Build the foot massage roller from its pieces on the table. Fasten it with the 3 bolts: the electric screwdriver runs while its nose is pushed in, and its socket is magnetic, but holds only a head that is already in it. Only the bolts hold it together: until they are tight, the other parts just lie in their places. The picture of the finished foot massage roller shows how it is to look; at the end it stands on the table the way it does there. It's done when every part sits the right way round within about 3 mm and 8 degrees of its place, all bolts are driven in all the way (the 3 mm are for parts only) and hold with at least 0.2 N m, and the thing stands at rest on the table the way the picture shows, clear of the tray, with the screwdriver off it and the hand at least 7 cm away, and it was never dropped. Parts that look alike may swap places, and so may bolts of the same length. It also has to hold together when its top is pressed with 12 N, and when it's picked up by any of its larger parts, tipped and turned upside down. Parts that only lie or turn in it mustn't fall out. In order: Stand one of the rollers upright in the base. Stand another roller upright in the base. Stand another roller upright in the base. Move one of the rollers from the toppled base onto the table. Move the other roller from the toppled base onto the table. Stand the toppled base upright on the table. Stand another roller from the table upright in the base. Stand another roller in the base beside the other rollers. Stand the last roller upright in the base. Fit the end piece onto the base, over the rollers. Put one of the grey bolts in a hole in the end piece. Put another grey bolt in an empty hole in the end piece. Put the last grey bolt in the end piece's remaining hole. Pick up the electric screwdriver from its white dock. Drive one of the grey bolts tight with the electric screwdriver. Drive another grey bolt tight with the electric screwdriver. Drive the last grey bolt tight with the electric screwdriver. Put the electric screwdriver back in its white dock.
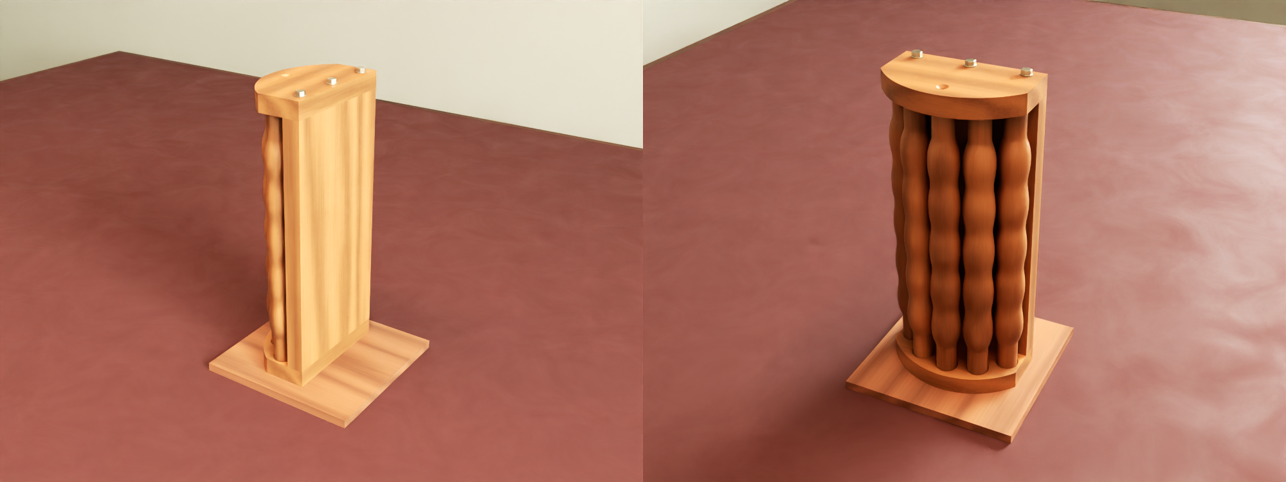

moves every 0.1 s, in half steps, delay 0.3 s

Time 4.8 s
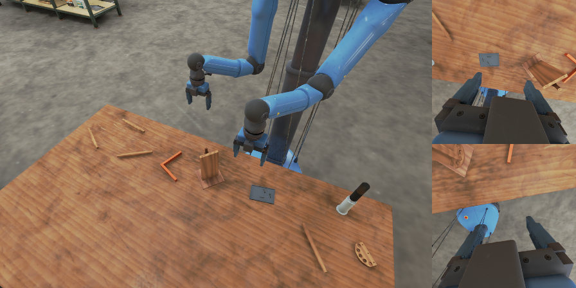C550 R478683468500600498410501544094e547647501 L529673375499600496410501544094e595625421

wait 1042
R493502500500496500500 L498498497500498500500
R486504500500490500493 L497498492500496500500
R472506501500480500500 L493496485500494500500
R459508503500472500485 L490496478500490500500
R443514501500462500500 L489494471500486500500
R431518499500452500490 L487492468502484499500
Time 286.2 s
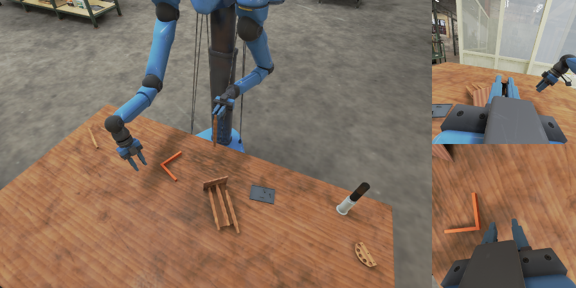C550 R410715398530591472431501428033e419666489 L497672436459491409409504540014e572678548

R500500500
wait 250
R497494499500502500500 L497496502498500501500
R494486499501508502497 L493490507497500502500
R488470496505516504507 L486478511492500503500
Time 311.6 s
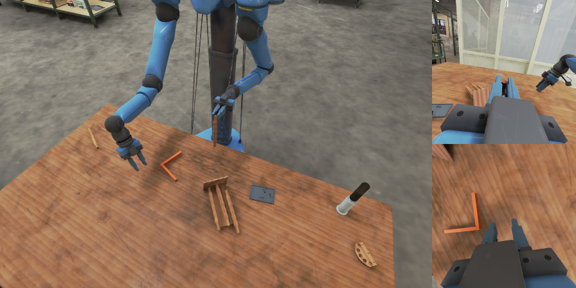C550 R410716398530591472431501428033e419666489 L497672436459491409409504540014e572678548

R481452493506524506490 L477466520486498504500
R474434488510532508500 L468454528481496507500
R470422486513538509500 L462444534474496512500
R470422486512538507500 L463444531474494512500
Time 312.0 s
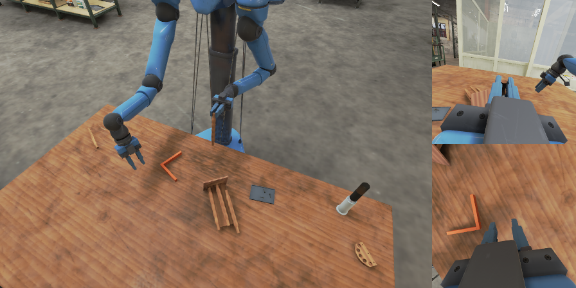C550 R408711397526592472425501434033e419665489 L495668438460486410408504540014e575678545

R475436490510534505491 L470452527476494511500
R481454493508524505500 L477466520481496507500
R488470496504514502500 L486478511488498503500
R494484499503508501500 L494488506
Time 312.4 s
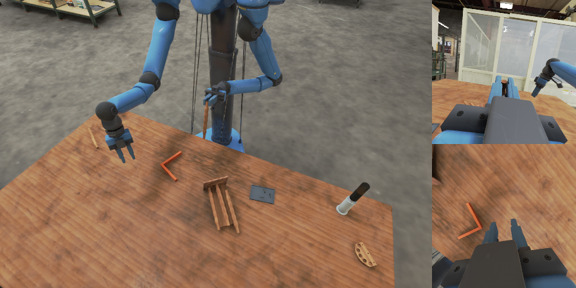C550 R402695394513596474410501457027e418658484 L487657445465466413407503536013e581682526

L499496503498500501500
hold
hold
hold
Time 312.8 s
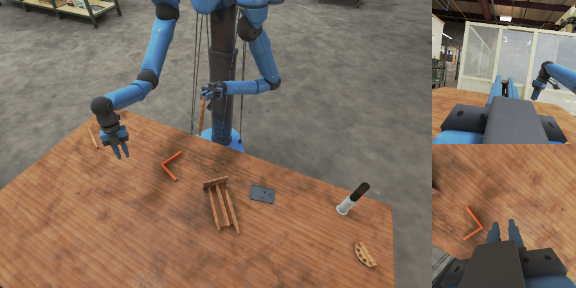C550 R400689394509597476406501467021e417653480 L485653448467459415406503534013e579685520

hold
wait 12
B500502500
B500507500
B500514500
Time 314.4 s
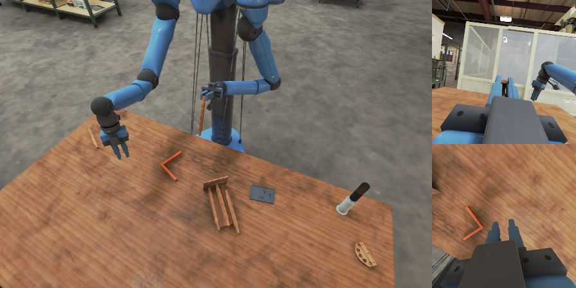C550 R400689394509597476406501467021e418653480 L485653448467459415406503534013e579685520

B500521500
L505500497500500500500 B500526500
R506498498 B500532500
B500537501
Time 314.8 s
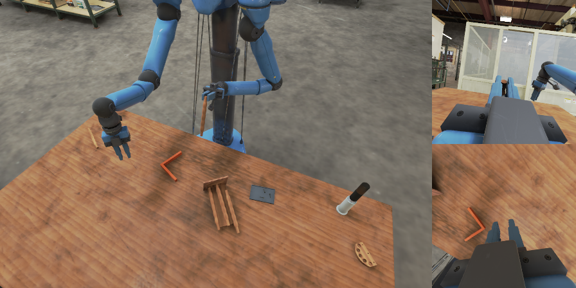C550 R404689391510597476406501467021e423653478 L489653446467459415406503534013e584685518

B499542501
B499546500
B500550500
L504500500 B500553501
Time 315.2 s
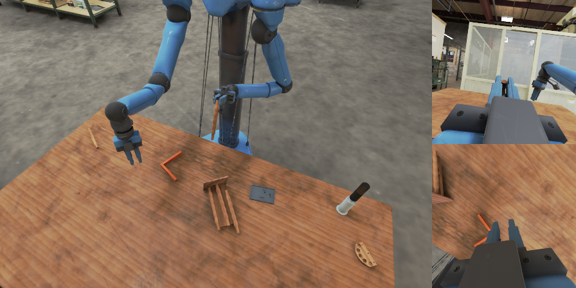C550 R419689384510597476406501467021e437653471 L504653438467459415406504534013e598685511

B499556501
B499558500
B500560500
B500561501
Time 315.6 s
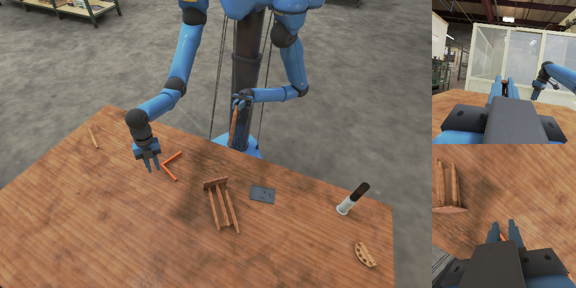C550 R438689375510597476406501467021e453653463 L523653429468459415406503534013e613685504

B500561501
B500560501
B500559500
B499558500
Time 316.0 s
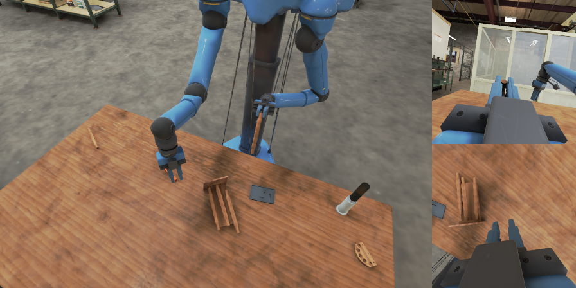C550 R463689363510597476406501466021e477653451 L547653418468459415406503534013e637685492

B499556501
B499553501
B500549500
B500545500
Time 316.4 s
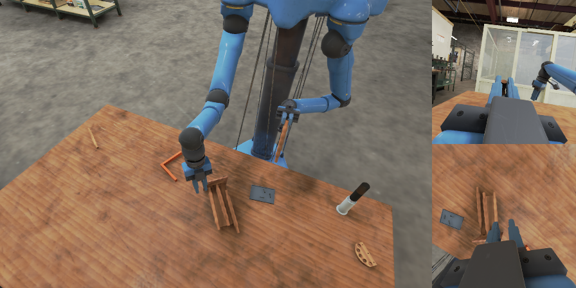C550 R486689352509597477406501466021e500653440 L571653406468459415406503534013e661685481

B500540501
B500535500
B500530500
B500525500
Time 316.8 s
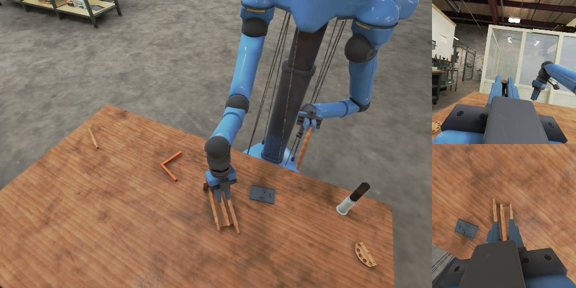C550 R506689342509597477406501466021e521653430 L591653397468459415406503534013e681685472

B500519500
B500513500
hold
hold
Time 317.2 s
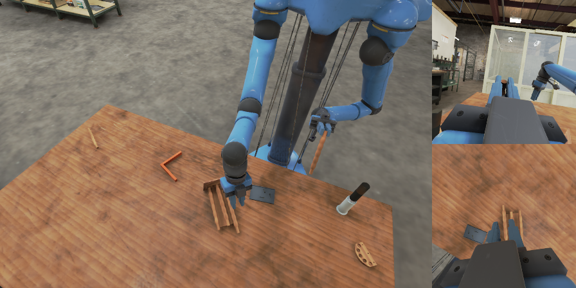C550 R517689337509597477406501466021e533653424 L602653392468459415406503534013e694685466

hold
hold
hold
hold
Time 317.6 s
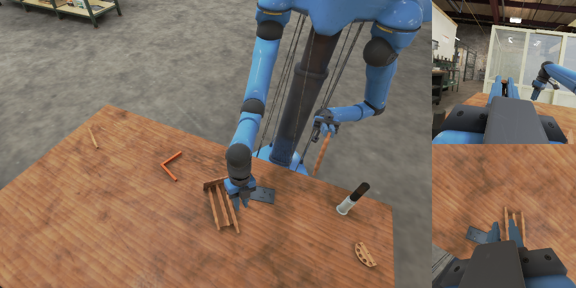C550 R519689336510597477406501466021e536653423 L603653391468459415406504534013e697685464

hold
hold
hold
hold
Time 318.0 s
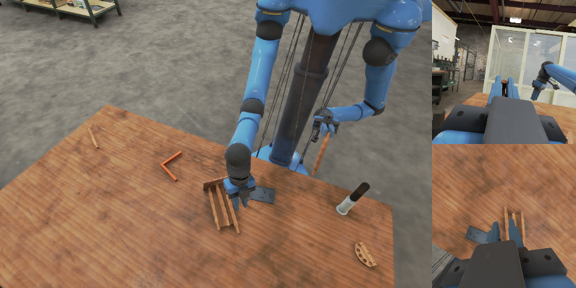C550 R519689336510597477406501466021e536653423 L604653391468459415406503534013e697685464

hold
hold
hold
hold
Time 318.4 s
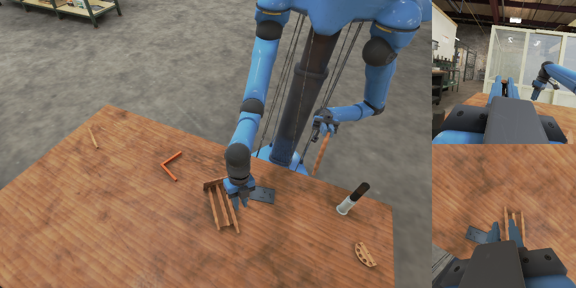C550 R519689336510597477406501466021e536653423 L603653391468459415406503534013e697685464

hold
hold
hold
hold
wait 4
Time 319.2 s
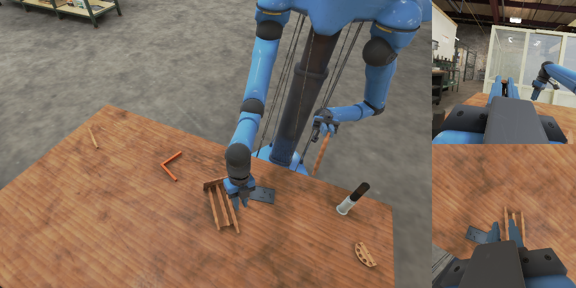C550 R519689336510597477406501466021e536653423 L604653391468459415406503534013e697685464

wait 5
R500502500 L500502500
R500512500e500512500 L500512500e500512500
R500526500e500528500 L500526500e500528500
R500540500e500542500 L500538500e500542500
R500548500e500552500 L500548500e500552500
R500556500e500560500 L500558500e500560500
R500562500e499566498 L500562500e500568500
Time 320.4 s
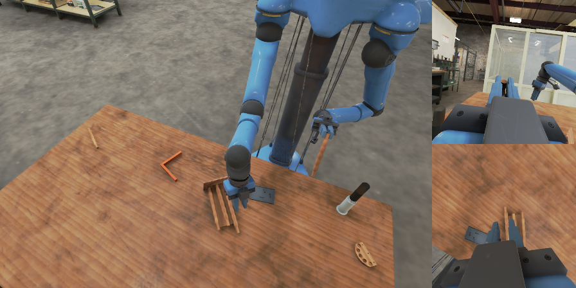C550 R519694336510597477406501466021e536659423 L604657391468459415406503534013e697690465

R501564502e498572497 L501562502e500578500
R500560500e499574494 L501560502e501582502
R499552498e497572492 L501552502e501584502
R499544498e496566490 L503544501e501582502
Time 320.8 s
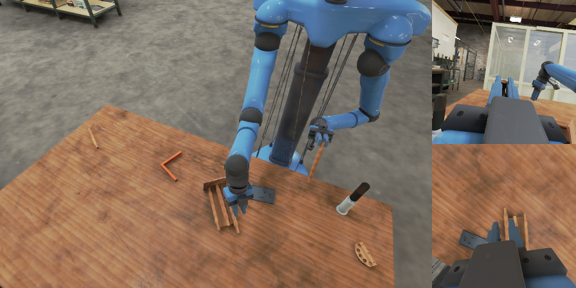C550 R519707336509597476406501466021e536670424 L603670391468458415406503533013e697700464

R500530500e498556489 L503532501e502572503
R500516500e498540489 L501518502e501556502
Re497522492 Le501538502
hold
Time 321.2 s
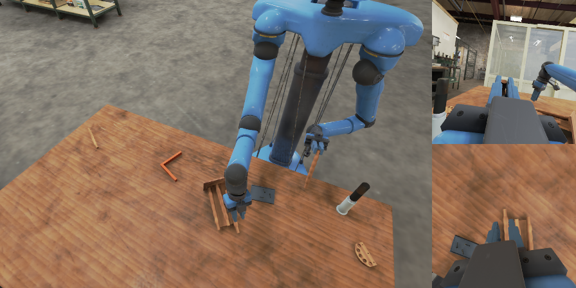C550 R519717336509597476406501466021e536678424 L603681391469458415406503533013e697708464

hold
L500500500
hold
hold
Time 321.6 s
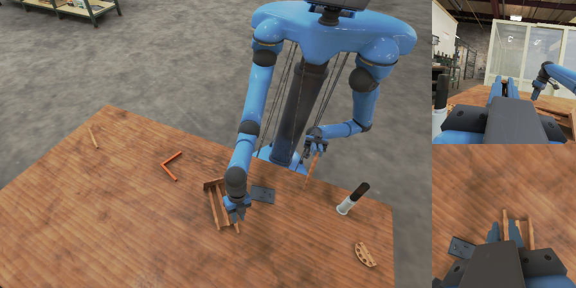C550 R519719336510597477406501466021e536684423 L604683391468459415406503534013e697715464

hold
hold
hold
hold
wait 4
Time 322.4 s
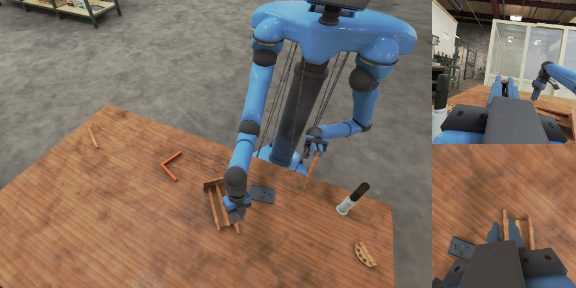C550 R519719336510597477406501466021e536683423 L604683391468459415406503534013e697715464

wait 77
R502502499
R501504497500502500500
R502510496503504501500
R504514495504504502500
R505520492504506502500
R504524491504506500500
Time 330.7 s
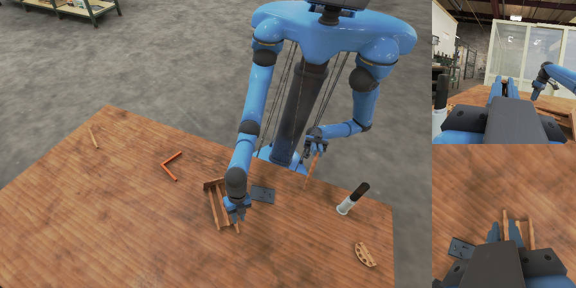C550 R519721336509597477405501468021e536683422 L603683391468459415406503534013e697715464

R504524491504506500500
R504520491504506502500
R503514493
R502506496500502500500
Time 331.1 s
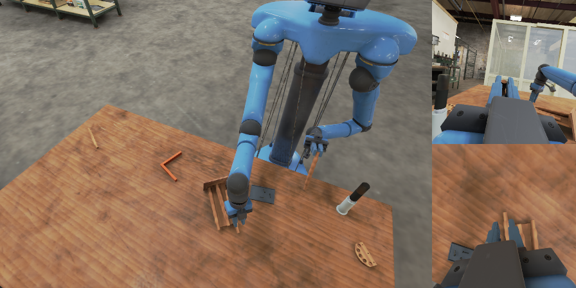C550 R520725334508598480404502471021e537681421 L604683391468459415406503534013e697715464

hold
R500500500
hold
hold
